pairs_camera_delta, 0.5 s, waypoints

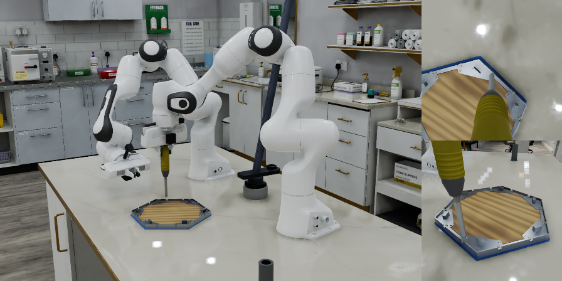R -309 140 2056, 62 41 -67, -77 16 -62, 9. L -181 46 1959, -1 97 26, 74 -16 65, 34. Camera 707, -2 -97 -23

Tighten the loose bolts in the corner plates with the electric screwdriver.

R: position x=+0 y=+0 z=+0 grip=+1 | L: position x=+0 y=+10 z=+1 rotation rx=+0.0 ry=-0.1 rz=+0.0 grip=-7
